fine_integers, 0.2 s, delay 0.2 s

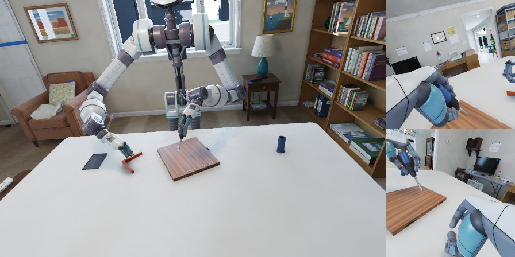R 599 -246 84, -18 35 -92, 73 67 11, 0, tips 24 43 134, 27 73 135, 9 54 92. L 546 60 178, 35 -32 -88, -92 3 -38, 21, tips 21 -37 153, 34 -81 154, 10 -76 154. Base. Camera 1546 199 760, -87 -7 -49, -4 100 -9
59907,-24581,8393,-10995,-25831,-3628,0,2369,4344,13371,2716,7318,13537,895,5417,9236,54595,6048,17781,-20187,22168,-7547,2074,2145,-3711,15309,3359,-8051,15450,979,-7599,15371,0,0,0

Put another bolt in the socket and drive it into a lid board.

57349,-33282,8001,-10369,-27157,-3221,0,2427,4338,13292,2717,7325,13534,896,5418,9248,54581,6070,17834,-20191,22174,-7517,569,2614,-6948,14093,2995,-5697,14665,931,-6796,15068,-8,5,-1
